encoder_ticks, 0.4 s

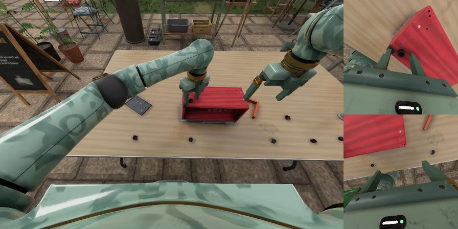R joints 101 69 -87 117 134 -117 87, 420 -331 271, 0 0 -100, 0 -100 0, 110. L joints 80 -9 -74 63 108 -121 -42, 493 -90 177, 0 0 -100, 48 -87 0, 50. Torso joints 321. Base. Head 0 57. Camera 142 0 584, 54 0 -84, 0 -100 0
3198,2835,1064,3375,3567,712,3039,110,2961,1949,1203,2768,3275,675,1574,50,321,0,0,2048,2048,2697

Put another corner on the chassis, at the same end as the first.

3198,2835,1064,3374,3567,712,3038,110,3001,1948,1210,2772,3330,639,1603,56,321,0,0,2048,2049,2697
